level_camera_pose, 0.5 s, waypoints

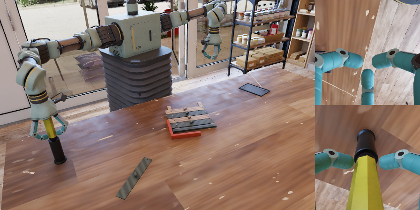R -421 525 731, 2 100 1, 45 0 -89, 37, tips 0 -29 133, 23 12 133, -21 14 132. L 300 481 1369, 0 100 0, -94 0 35, 15, tips 0 15 132, 13 -8 133, -14 -8 133. Base. Camera 654, -2 49 87, 100 5 0
R395631433502600501545500411037t500500500i500500500m500500500 L575620592500600500406500535015t500500500i500500500m500500500 B500500500

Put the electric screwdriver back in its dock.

R395631433502600501545500411064t500488510i512508509m486506510
